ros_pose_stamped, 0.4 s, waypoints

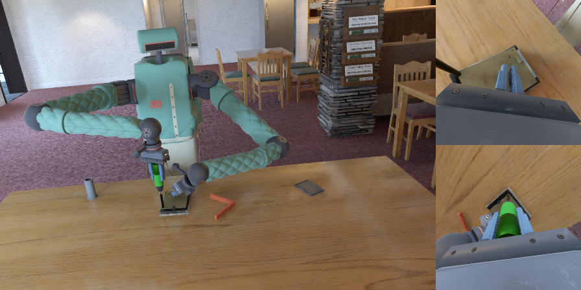R 724 3 175, 0 0 -100, -50 -87 -1, 35. L 644 55 46, -51 -54 -67, -72 69 -1, 6. Base. Camera 2022 223 828, -92 2 -38, 6 100 -8
right_pose: {position: {x: 0.7243, y: 0.0026, z: 0.1752}, orientation: {x: -0.966, y: 0.259, z: -0.002, w: 0.002}}
right_gripper: {position: 0.0348}
left_pose: {position: {x: 0.6437, y: 0.0551, z: 0.0463}, orientation: {x: 0.357, y: -0.841, z: 0.164, w: 0.373}}
left_gripper: {position: 0.0061}
base: {forward: 0.0000, left: 0.0000, turn_left: 0.000}

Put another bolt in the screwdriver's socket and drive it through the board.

right_pose: {position: {x: 0.7246, y: 0.0023, z: 0.1688}, orientation: {x: -0.966, y: 0.259, z: -0.002, w: 0.002}}
right_gripper: {position: 0.0003}
left_pose: {position: {x: 0.6437, y: 0.0557, z: 0.0389}, orientation: {x: 0.357, y: -0.841, z: 0.164, w: 0.373}}
left_gripper: {position: 0.0081}
